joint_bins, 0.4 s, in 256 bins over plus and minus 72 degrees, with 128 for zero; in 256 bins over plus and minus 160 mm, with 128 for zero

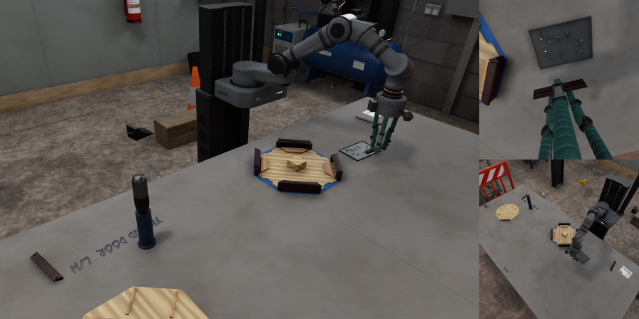R joints -23 14 46 75 -19 70 145, 650 129 76, 0 -1 -100, -42 91 -1, 32. Torso joints 665. Base. Camera 1186 -1046 715, -63 57 -52, 65 76 4

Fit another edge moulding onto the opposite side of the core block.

139 133 125 135 130 124 109 45 128 128 128 128
